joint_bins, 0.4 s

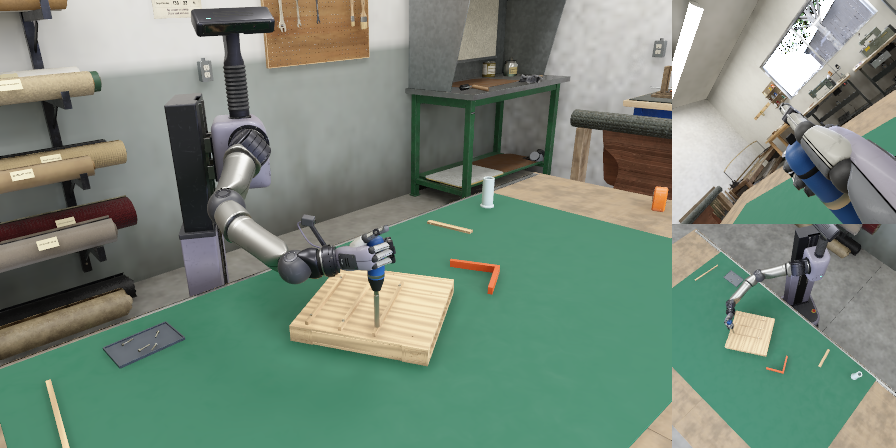R joints 129 114 53 52 11 -47 -21, 345 -692 236, 89 42 16, 42 -91 8, 0, tips 58 79 66, 18 43 78, 4 36 74, -10 39 74. Torso joints 701. Base. Camera 108 -1641 654, 12 92 -37, 99 -15 -4

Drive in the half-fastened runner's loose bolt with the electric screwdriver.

128 128 128 128 128 128 128 0 128 128 128 128 128 128 128 128 128 128 128 128 128 128 128 128
